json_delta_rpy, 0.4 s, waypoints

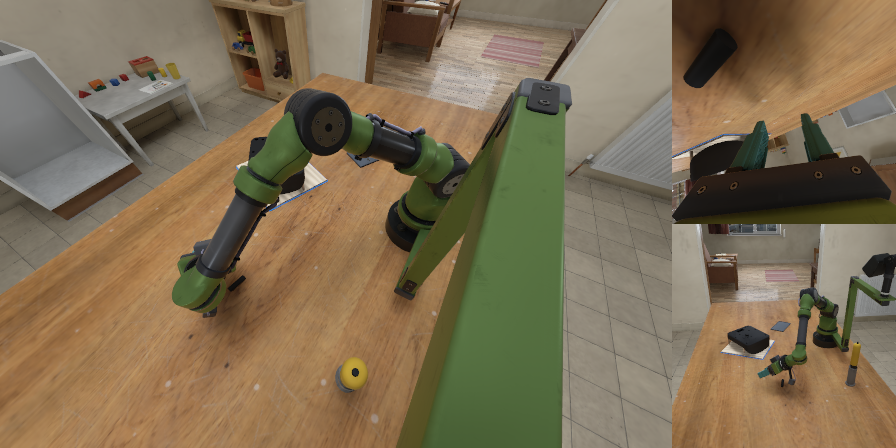R 412 347 54, 68 -40 -62, 61 78 16, 47. Camera 16 436 537, 29 -51 -81, -87 -49 0

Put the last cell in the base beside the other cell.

{"arm": {"position": {"x": -21.2, "y": 7.7, "z": -5.2}, "rotation": {"roll": 4.7, "pitch": 13.5, "yaw": 8.7}, "grip": 0.36}}
